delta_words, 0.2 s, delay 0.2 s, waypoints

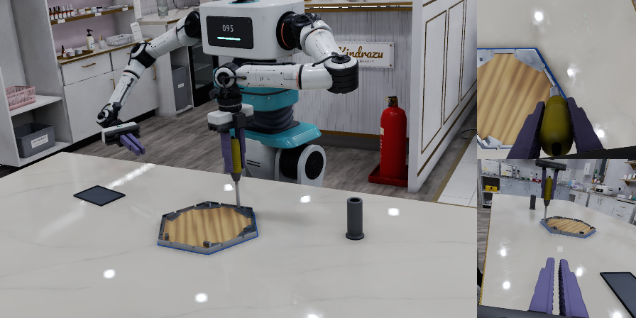R -385 630 1921, 57 23 -79, -81 0 -58, 8. L -51 579 1569, 0 100 0, 76 0 65, 34. Base. Camera 721, -2 34 94, 100 7 0

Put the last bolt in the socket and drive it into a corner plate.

R down 1 near 1 tipaway 0 open 1 L down 4 ccw 6 close 10 B499500500
